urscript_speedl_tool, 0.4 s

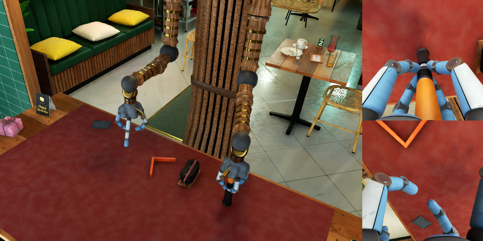R -222 1079 1402, 0 100 0, -100 0 7, 36, tips 0 -28 163, 146 0 157, 0 28 163, -145 0 158. L 281 1147 1076, -1 100 3, -100 -1 -10, 24, tips 0 25 179, 19 -1 176, -4 -19 177, -23 -2 178. Base. Camera 1267, 2 58 81, 100 -4 0

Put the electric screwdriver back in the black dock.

speedl(in_tool([0.000, 0.000, 0.000, 0.00, 0.00, 0.00]), a=5) # right
rq_move(209) # right
set_thumb([0.000, 0.000, 0.000]) # right
set_index([0.000, 0.000, 0.000]) # right
set_middle([0.000, 0.000, 0.000]) # right
set_ring([0.000, 0.000, 0.000]) # right
speedl(in_tool([0.000, 0.001, 0.002, 0.00, 0.00, 0.00]), a=5) # left
rq_move(220) # left
set_thumb([-0.003, 0.072, 0.041]) # left
set_index([0.084, -0.002, 0.058]) # left
set_middle([-0.007, -0.084, 0.056]) # left
set_ring([-0.096, -0.012, 0.066]) # left
set_base([0.000, 0.000, 0.000])
